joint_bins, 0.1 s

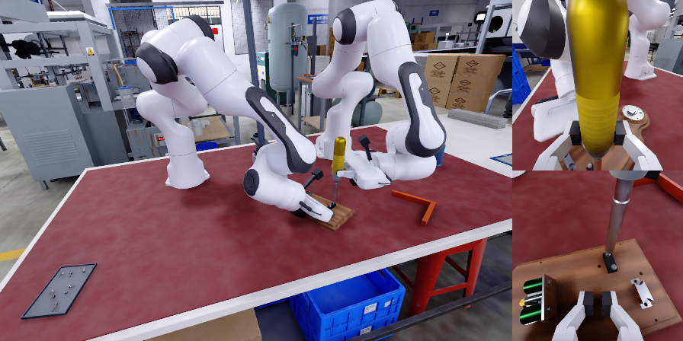R joints -1 44 37 122 78 30 29, 465 39 35, -19 80 -57, 97 23 0, 8. L joints 24 32 -19 130 87 102 18, 466 109 150, -26 -97 1, -97 26 0, 34. Camera 1099 -320 519, -87 22 -44, 28 96 -6

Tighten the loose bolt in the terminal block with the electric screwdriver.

123 129 131 128 140 128 121 29 129 128 129 127 130 127 130 0
